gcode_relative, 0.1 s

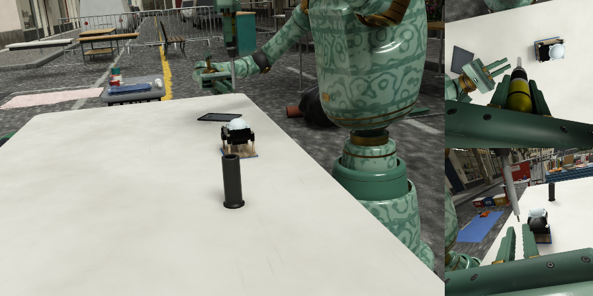R 468 -47 159, -23 96 -15, 97 24 3, 13. L 458 1 324, 3 -1 -100, 42 91 0, 31. Base. Camera 719 1387 428, -14 -94 -31, -98 17 -8

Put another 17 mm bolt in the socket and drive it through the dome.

T1 G91 G1 X1.1 Y-7.5 Z-0.3 A-0.6 B-6.2 C1.2 S13.3
T2 G91 G1 X-1.1 Y13.6 Z-0.6 A0.0 B-0.1 C-3.9 S21.2
